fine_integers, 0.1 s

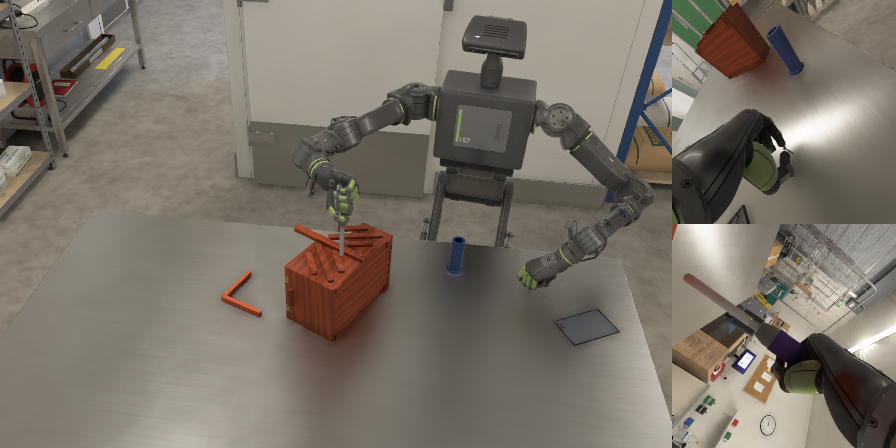R 764 -270 1167, 98 17 -11, -18 98 -9, 0, tips 35 63 103, 20 37 69, 6 36 68, -9 32 63, -22 38 54. L 428 224 781, -1 -4 -100, -26 97 -3, 1, tips 18 -35 106, 18 -59 107, 7 -44 74, -10 -40 66, -21 -39 60. Base. Camera 1984 52 2090, -77 -21 -60, -27 96 1
76393,-27025,116680,-2189,16690,613,0,3503,6322,10296,2025,3684,6896,567,3598,6821,-886,3245,6332,-2226,3790,5432,42831,22441,78095,4069,-30959,561,81,1765,-3522,10589,1831,-5855,10745,664,-4353,7357,-969,-3976,6614,-2105,-3929,5977,0,0,0

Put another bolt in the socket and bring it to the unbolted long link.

76365,-27033,116735,-2194,16737,610,0,3388,6554,10168,2172,4391,5798,573,4399,5918,-959,4250,5191,-2225,3796,5433,42630,22632,78068,9011,-30074,1041,78,1757,-3530,10588,1799,-5844,10741,661,-4363,7378,-972,-4023,6537,-2119,-3964,5906,5,-24,1
